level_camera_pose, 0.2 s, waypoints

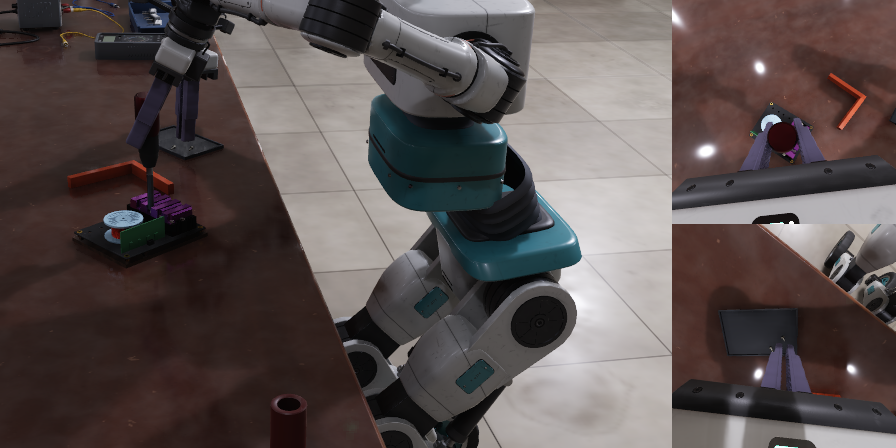R -254 717 1933, -6 100 -4, 61 0 -80, 8. L -277 589 1579, -43 90 3, 4 -1 100, 37. Base. Camera 758, 2 42 91, 100 -4 0
R436679733494600496561500420008 L431647645457590503504499600037 B500500500

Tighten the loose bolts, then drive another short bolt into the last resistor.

R437679733494600496561500420009 L431647645457590502504500600026
